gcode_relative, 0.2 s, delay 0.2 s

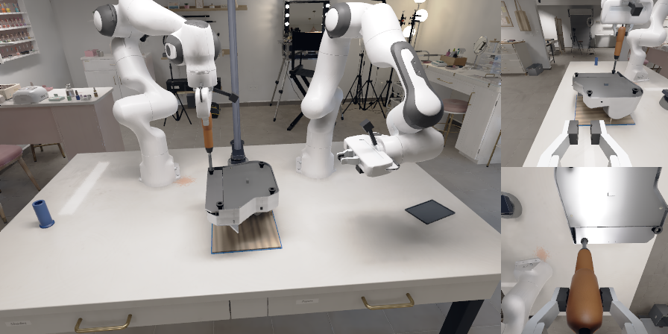R 332 -105 370, 0 1 -100, 100 0 0, 35. L 501 299 289, 0 -99 -11, -100 0 0, 14. Camera 1289 -27 695, -88 6 -47, 7 100 -2

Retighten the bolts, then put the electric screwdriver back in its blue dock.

T1 G91 G1 X0.0 Y0.0 Z0.0 A0.0 B0.0 C0.0 S24.8
